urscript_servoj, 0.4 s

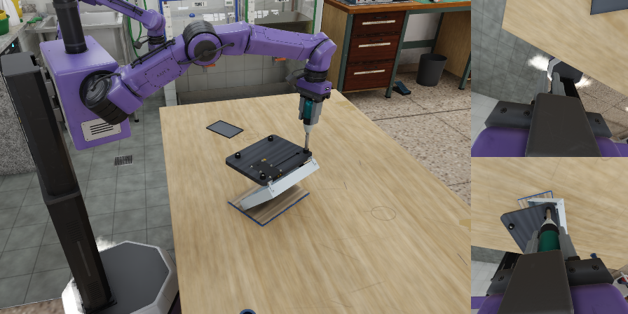R joints 127 19 -2 49 17 -97 6, 611 -428 298, -8 -2 -100, 17 -98 0, 35. L joints 170 48 9 126 -35 -76 57, 399 300 263, 0 0 -100, 0 -100 0, 10. Torso joints 756. Base. Camera -98 -1206 827, 42 73 -55, 86 -51 -1
servoj([2.2192, 0.3274, -0.0285, 0.8509, 0.3012, -1.6993, 0.1088]) # right
rq_move(159) # right
servoj([2.9653, 0.8464, 0.1617, 2.1941, -0.6108, -1.3316, 0.9908]) # left
rq_move(227) # left
set_torso([0.756])
set_base([0.000, 0.000, 0.0000])

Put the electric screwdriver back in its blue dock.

servoj([2.2445, 0.3266, -0.0171, 0.7710, 0.3611, -1.8530, 0.1782]) # right
rq_move(253) # right
servoj([2.9696, 0.8485, 0.1581, 2.1965, -0.6124, -1.3318, 0.9906]) # left
set_base([0.000, 0.000, -0.0004])
